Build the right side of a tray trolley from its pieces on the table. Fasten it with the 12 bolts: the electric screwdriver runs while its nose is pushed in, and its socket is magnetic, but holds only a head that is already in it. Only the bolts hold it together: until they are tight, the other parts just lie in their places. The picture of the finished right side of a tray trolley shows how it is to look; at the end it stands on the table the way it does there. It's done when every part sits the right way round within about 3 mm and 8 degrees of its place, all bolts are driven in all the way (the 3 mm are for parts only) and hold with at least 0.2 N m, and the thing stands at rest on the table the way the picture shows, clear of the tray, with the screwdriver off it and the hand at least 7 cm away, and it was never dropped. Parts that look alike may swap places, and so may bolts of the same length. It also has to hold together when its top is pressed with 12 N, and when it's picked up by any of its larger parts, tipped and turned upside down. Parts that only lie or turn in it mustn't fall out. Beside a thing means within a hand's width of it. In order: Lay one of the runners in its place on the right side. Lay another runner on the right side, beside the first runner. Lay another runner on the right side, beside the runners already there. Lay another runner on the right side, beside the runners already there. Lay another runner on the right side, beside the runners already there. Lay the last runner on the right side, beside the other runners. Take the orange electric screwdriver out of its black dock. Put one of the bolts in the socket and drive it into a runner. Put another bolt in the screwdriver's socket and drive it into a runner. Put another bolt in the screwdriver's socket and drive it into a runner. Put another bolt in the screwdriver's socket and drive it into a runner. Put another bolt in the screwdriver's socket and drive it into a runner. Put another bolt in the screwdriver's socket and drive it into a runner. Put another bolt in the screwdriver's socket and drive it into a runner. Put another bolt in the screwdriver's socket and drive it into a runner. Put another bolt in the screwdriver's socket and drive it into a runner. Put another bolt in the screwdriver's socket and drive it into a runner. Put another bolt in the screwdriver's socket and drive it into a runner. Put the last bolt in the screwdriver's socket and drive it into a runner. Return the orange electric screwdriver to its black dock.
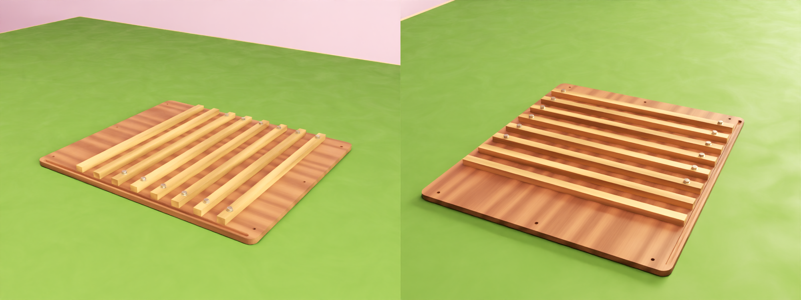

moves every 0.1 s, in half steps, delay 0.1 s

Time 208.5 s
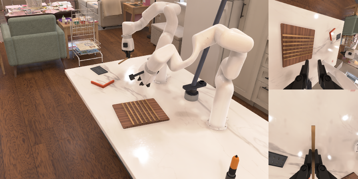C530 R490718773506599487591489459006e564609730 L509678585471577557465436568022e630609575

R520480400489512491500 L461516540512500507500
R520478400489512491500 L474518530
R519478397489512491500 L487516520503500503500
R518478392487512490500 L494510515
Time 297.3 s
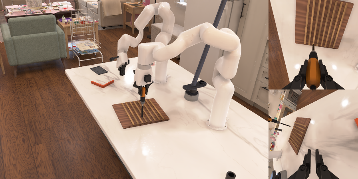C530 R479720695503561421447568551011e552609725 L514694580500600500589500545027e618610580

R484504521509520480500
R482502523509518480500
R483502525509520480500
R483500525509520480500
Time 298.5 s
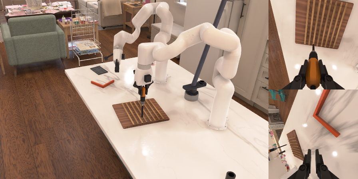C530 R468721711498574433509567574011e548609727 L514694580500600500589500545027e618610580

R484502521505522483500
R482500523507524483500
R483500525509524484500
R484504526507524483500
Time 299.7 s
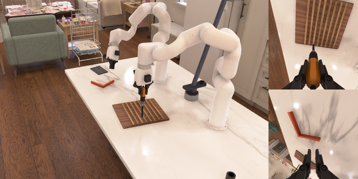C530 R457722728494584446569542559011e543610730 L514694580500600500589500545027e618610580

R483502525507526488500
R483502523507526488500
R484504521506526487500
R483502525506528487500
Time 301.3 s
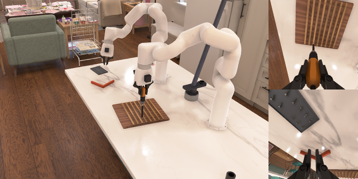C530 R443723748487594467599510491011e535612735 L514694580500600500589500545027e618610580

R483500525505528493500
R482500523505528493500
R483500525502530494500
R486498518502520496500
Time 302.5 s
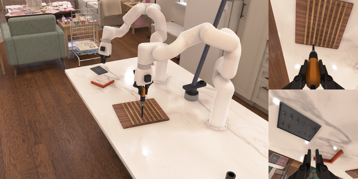C530 R437723756485596475592504460011e532613737 L514694580500600500589500545027e618610580

R485502524503526497500
R482502527503530497500
R482502527502530494500
R482500521502528496500
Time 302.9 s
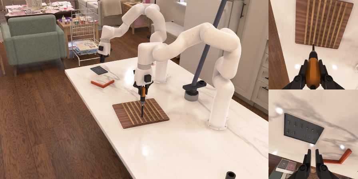C530 R433724761483597480582502442011e529614738 L514694580500600500589500545027e618610580

R484504521503526497500
R487512520503524497500
R491518516503520499500
R493522512502516501500
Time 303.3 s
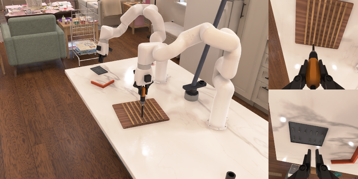C530 R431725765482597485571502430011e527615739 L514694580500600500589500545027e618610580

R494524508500510500500
R496524505500506500500
R496516505
R502514501
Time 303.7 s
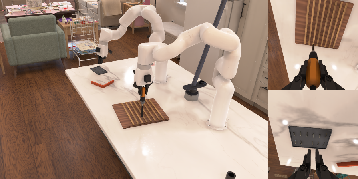C530 R429730767481597487566503425011e524617740 L514694580500600500589500545027e618610580

R502510501
R500504500
hold
hold
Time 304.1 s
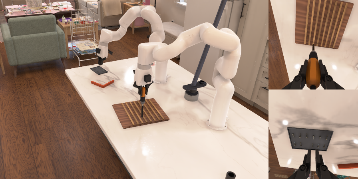C530 R430732767481597487566503425011e523617740 L514694580500600500589500545027e618610580

hold
hold
hold
hold
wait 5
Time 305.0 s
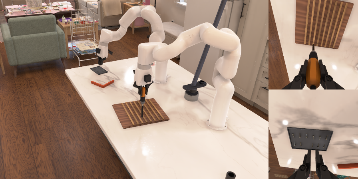C530 R430732767481597487566503425011e523617740 L514694580500600500589500545027e618610580

hold
hold
hold
hold
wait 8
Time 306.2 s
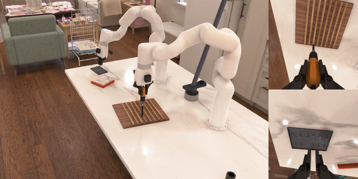C530 R430732767481597487566503425011e523617740 L514694580500600500589500545027e618610580

hold
hold
hold
hold
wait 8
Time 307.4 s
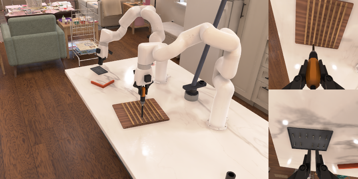C530 R430732767481597487566503425011e523617740 L514694580500600500589500545027e618610580

R500502500
R500508500501502498500 L500502500
R500520500 L500508500
R498534499500504500500 L500514500
R497546501500506500500 L497514501
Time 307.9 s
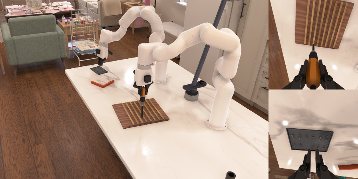C530 R430734767482597487565502424011e522618741 L514695580500600500589500545027e618610580

R497544501500506500500 L498514504
R497534501 L500514504
R497524501499502502500e490510513 L501512503
R501520498 L500508500
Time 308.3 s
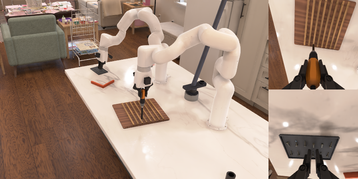C530 R429742767481597488563502422011e517621742 L514699581500600500589500545027e617610580

R499510502
R500506500 L500502500
R500502500
hold
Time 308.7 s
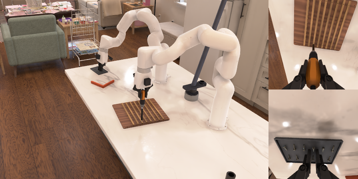C530 R429745767481597487562502422011e516622744 L514700581500600500589500545027e617610580

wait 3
R500502500500500500489
L500502500
L500506500
L502510501
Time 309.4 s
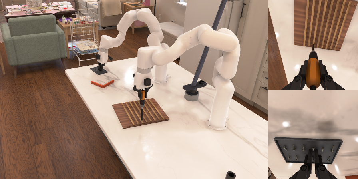C530 R429745767481597487562502422002e516622744 L514701581500600500589500545027e616610580

L504510500
L506510501
L507514499
L507516499
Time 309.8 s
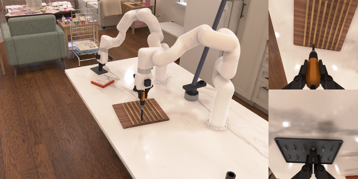C530 R429745767481597487562502422002e516622744 L514702581499600500589501545027e617610580

L507516499
hold
hold
hold
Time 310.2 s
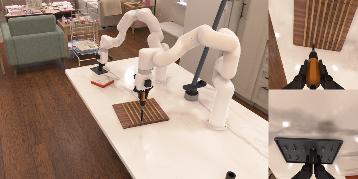C530 R429745767481597487562502422002e516622744 L514702581499600500589501545027e617610580

L506514501
hold
hold
hold
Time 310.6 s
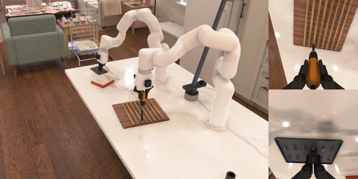C530 R429745767481597487562502422002e516622744 L514702581498600500589501545027e617610580

hold
hold
hold
hold
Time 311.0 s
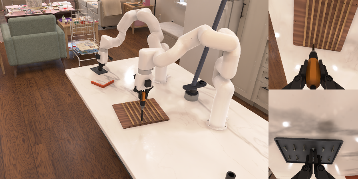C530 R429745767481597487562502422002e516622744 L514702581498600500589501545027e617610580

hold
R500500500
R500494500 L506514501
R500486500 L506516501
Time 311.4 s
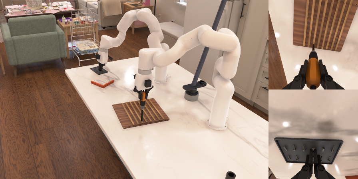C530 R429745767481597487562502422002e516622744 L514702581498600500589501545027e617610580

R497476501
R499468502
R499456502
R500448500 L506516501
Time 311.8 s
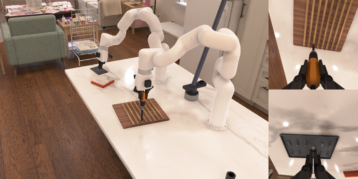C530 R429738767481597487562502422002e520620742 L514703581498600500589501545027e617610580

R502450496501498498500
R504456495500494500500
R506462492500490500500
R508472486497484501500
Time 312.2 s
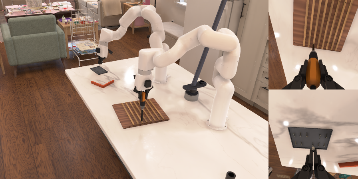C530 R430729766481597487564503424002e524617740 L514703581499600500589501545027e617610580

R511484481497478501500
R516492483497474501500 L505516498
R517496481497472501500
R516498479497472503500
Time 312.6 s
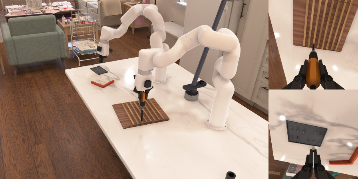C530 R432726763483597483576502435002e527615739 L514703581499600500589501545027e617610580

R517498477498472504500
R518500479498472504500
R516498479496472505500
R515498480496472505500 L506516501
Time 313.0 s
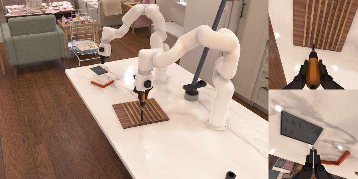C530 R436726758484596478588504453002e530614738 L514703581499600500589501545027e617610580

R515498480496472505500
R515500480496472505500
R515500480498472506500
R516500479497472507500
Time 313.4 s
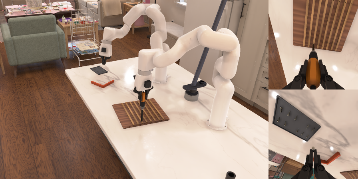C530 R439725754486595472596506472002e532613737 L514703581499600500589501545027e617610580

R516498479495472507500
R518500479495474507500
R518498479497474507500 L506516501
R518496477497472507500
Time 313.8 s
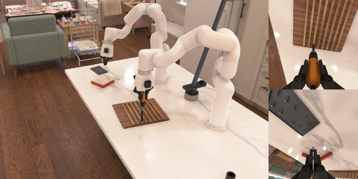C530 R443725749487593466599512494002e534612736 L514703581499600500589501545027e617610580

R517496477497472507500
R517498477495472507500
R516498479494472508500
R515498480496474509500
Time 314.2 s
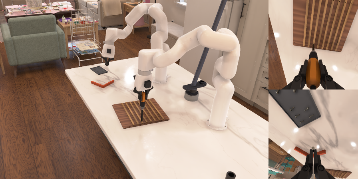C530 R446724744489592461598517512002e536612735 L514703581499600500589501545027e617610580

R518500479496474509500
R518500479495474511500
R515498480495474511500
R516498479495474511500
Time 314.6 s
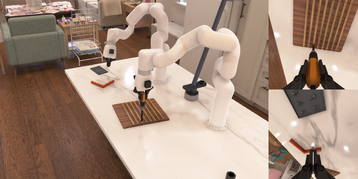C530 R450724739490589456591526533002e538611734 L514703581499600500589501545027e617610580

R516498479495474511500
R517498481493474510500
R516498479493474510500
R518498479494474513500
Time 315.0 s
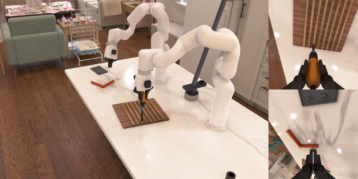C530 R454724735492586450580535548002e540610733 L514703581499600500589501545027e617610580

R516498479494474513500
R515498480494476513500
R515500480494476513500
R516500479494476513500
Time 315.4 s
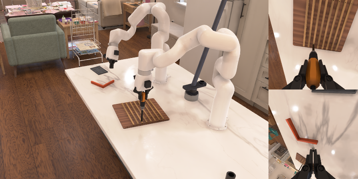C530 R457724730494584446566544561002e542610732 L514703581499600500589501545027e617610580

R516498479494476513500
R516498479494476515500
R516498479494476515500
R517498481494476515500
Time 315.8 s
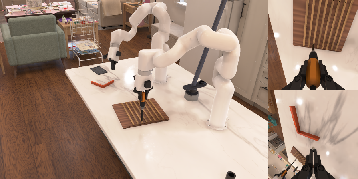C530 R460723726495581442551552568002e543610731 L514703581499600500589501545027e617610580

R518498479494476515500
R516498479494476515500
R516496479494476515500
R516496479493478517500
